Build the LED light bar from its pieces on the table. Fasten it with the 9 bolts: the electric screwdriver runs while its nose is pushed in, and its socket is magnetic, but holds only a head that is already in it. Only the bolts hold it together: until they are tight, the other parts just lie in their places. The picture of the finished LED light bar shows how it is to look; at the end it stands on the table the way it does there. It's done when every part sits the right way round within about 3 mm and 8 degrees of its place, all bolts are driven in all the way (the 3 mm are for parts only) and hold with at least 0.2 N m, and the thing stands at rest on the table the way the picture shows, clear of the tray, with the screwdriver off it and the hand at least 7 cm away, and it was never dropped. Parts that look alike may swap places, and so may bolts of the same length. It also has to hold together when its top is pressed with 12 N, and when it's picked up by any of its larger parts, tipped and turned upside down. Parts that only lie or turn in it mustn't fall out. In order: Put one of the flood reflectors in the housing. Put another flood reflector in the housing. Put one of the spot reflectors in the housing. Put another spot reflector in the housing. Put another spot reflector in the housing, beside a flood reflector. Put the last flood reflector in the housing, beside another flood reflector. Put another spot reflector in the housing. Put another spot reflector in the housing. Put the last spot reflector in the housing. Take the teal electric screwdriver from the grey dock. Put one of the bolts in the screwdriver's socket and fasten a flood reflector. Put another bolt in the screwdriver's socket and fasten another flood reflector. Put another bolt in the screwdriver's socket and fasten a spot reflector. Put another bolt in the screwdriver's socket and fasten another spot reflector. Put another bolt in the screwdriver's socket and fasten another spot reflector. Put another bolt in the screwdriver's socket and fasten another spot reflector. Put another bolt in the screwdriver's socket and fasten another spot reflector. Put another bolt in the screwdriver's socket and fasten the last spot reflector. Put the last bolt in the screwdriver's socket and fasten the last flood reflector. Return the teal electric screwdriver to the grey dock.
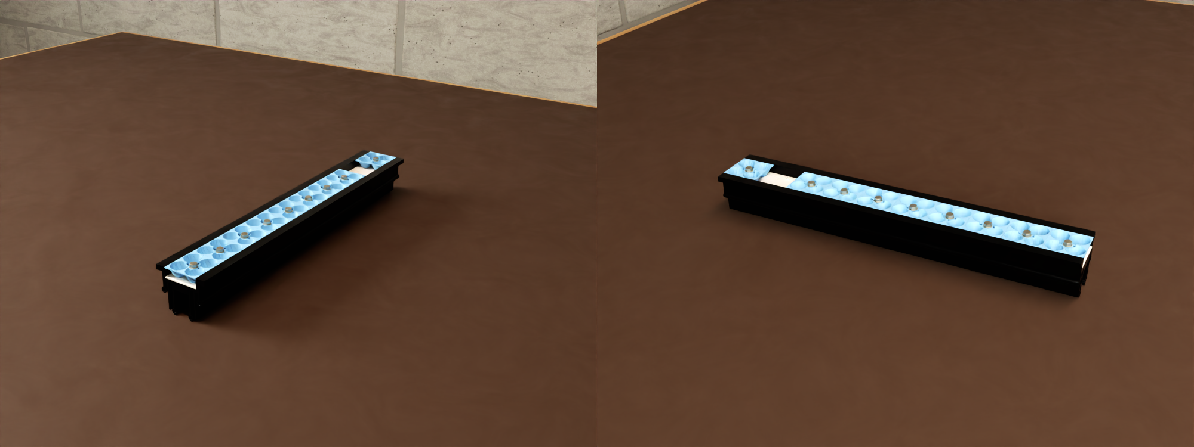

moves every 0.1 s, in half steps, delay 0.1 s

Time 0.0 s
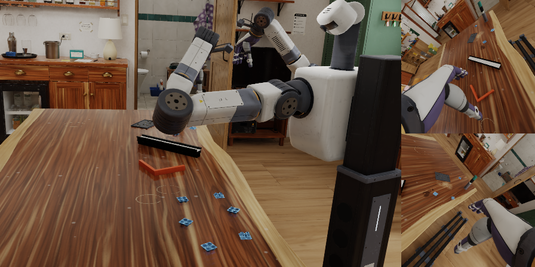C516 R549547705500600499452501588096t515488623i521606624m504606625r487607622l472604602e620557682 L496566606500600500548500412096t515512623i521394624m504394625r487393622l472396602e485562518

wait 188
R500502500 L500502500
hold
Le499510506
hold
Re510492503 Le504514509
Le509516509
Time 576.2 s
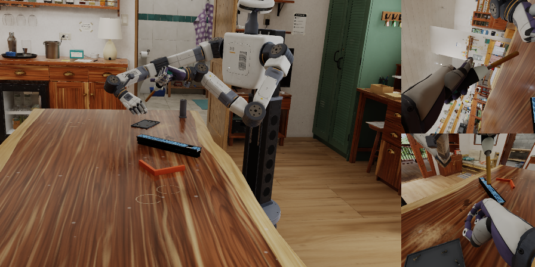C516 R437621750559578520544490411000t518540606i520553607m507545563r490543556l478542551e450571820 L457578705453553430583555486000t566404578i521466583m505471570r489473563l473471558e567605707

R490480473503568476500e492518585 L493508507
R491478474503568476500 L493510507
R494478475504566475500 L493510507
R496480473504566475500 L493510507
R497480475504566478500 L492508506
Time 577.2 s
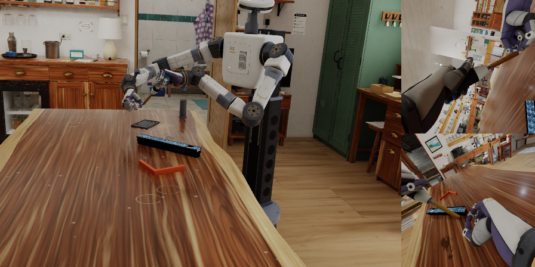C516 R435611736571553454445500416000t518540606i520553607m507545563r490543556l478542551e449573851 L454583708453553430583555486000t566404578i521466583m505471570r489473563l473471558e566606710

Rt501506497
hold
hold
hold
hold
hold
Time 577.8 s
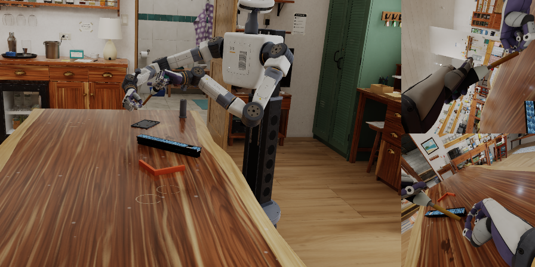C516 R435611735570552452444500417000t518541606i520553607m507545563r490543556l478542551e449573852 L454583708453553430583554486000t566404578i521466583m505471570r489473563l473471558e566606710

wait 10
L497500502
L492502506
L492504506
L495506506
L497506507
L499504508
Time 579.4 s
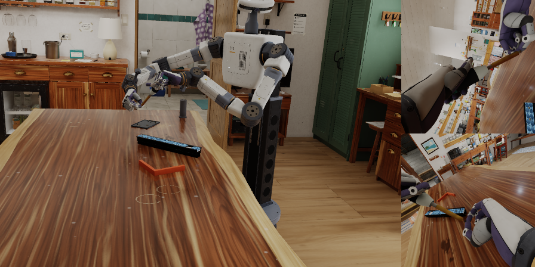C516 R435611735570552452444500417000t518541606i520553607m507545563r490543556l478542551e449573852 L452584709453553430583554486000t566404578i521466583m505471570r489473563l473471558e565606711

L499500506
L497498502
L496498498
L497500495
L499502496
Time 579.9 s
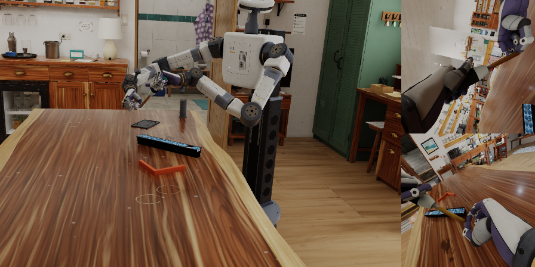C516 R435611735570553452443500418000t518541606i520553607m507545563r490543556l478542551e449573852 L451585710453553430583554486000t566404578i521466582m505471570r489473563l473471558e564606712

L502504499
L505504504
L506500505
R498498501502496499500 L502498506498502501500
R496498501505492497500 L498494504495506503500
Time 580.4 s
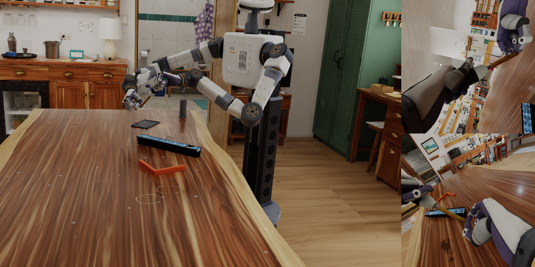C516 R435611735570552452444500417000t518540606i520553607m507545563r490543556l478542551e449573852 L452585709453553430583555486000t566404578i521466583m505471570r489473563l473471558e565607712

R496498501508490494500 L494494502495508503500
R497500500511486492500 L493496497493510505500l501500498
R500500500513484491500t501506496 L494496495492512506500
R502498499513484491500 L497498495492514506500
R502498499511484492500i500495498 L499498496492512506500e519494474
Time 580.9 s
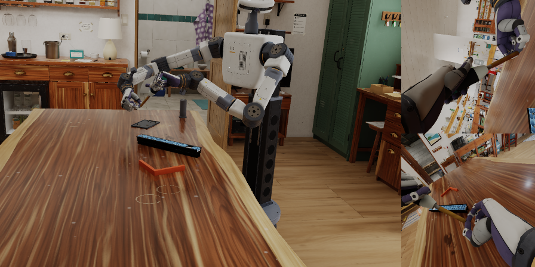C516 R434611736578551464453510413000t518541606i520553607m507545563r490543556l478542551e448572845 L450584710446547430579557477000t566404578i521466582m505471570r489473563l473472557e567606710

R500498497511482492500 L500498500492512506500r499498495
R500500497511484492500 L500498503491512504500
R499500498511486492500 L498496504491510504500
R500498500508488494500 L496496505493508505500
R500498500505492497500 L495496503
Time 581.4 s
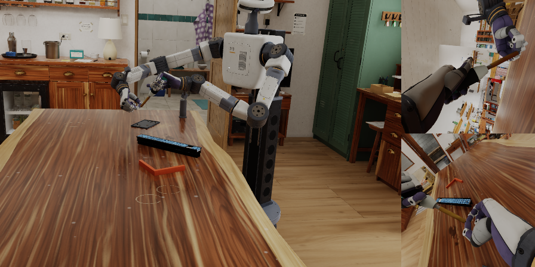C516 R435611736586548482468523408000t518541606i519553607m507545563r490543556l478542551e447570833 L449583710436538434572559464000t566404578i521466582m505471570r489473562l473472557e571605705

R500498500500500500500 L497500500500500500500m500498493
R501498502493508505500 L502502499504494495500i500501495
R504498502487518509500e498502553 L504504499510488493500
R505500504482524513500 L506504501513482491500
R503500505480526514500 L504504502515480490500
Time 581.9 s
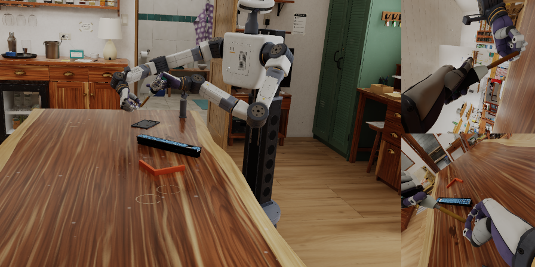C516 R435611736584549477464519409000t518541606i519553608m507545563r490543556l478542551e447570837 L449584710438541433574558467000t566404578i521467582m505472570r489473562l473472557e570605706

R502500503480526514500 L504504502513478488500
R501498502480526514500 L506504501516476488500i500501495r500497495
R503498500482524513500 L507504500518474487500
R502498503484522512500 L508504501520472486500
R501498502487520509500 L510504503521472485500
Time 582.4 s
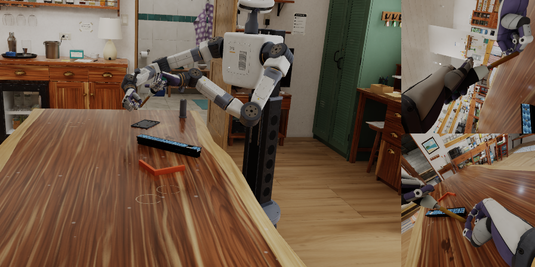C516 R434611735570552451443499418000t518540606i519553607m507545563r490543556l478542551e449573852 L451586709456556430584554490000t566404578i521467582m505472569r489474562l473472557e563606713

R501500502487518509500 L510504503521472485500
R503500500490512507500 L507502503516476488500l500499498
R503500500497504502500 L501500502505490497500
R500498497503496498500 L497494500495506503500
R502498496508488494500 L496494498487518509500
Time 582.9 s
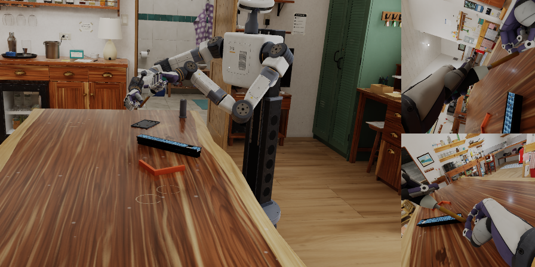C516 R434611735559551438433488427000t518540606i519553608m507545563r490543556l478542551e452576858 L454587710475569432588545513000t566404578i521467582m505472569r489474562l473472557e555605721

R502500496511484492500 L495494496482524513500e537504459
R502500499513484491500 L496492498480526514500
R500498500511486492500 L496490498482522513500
L500490500490514510500
R498500501503496500500 L503492498
